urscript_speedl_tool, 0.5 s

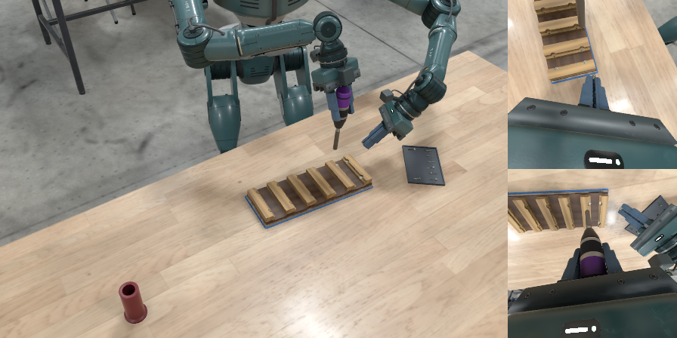R 219 743 961, 25 92 -31, 79 0 61, 36. L 309 877 1003, -62 78 -9, -2 10 100, 2. Base. Camera 949, 0 70 72, 100 -1 0

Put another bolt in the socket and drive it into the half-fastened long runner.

speedl(in_tool([0.046, -0.106, -0.127, 0.13, 0.00, 0.27]), a=5) # right
rq_move(255) # right
speedl(in_tool([0.195, -0.036, 0.126, 0.10, 1.09, -0.19]), a=5) # left
rq_move(243) # left
set_base([0.000, 0.000, 0.000])
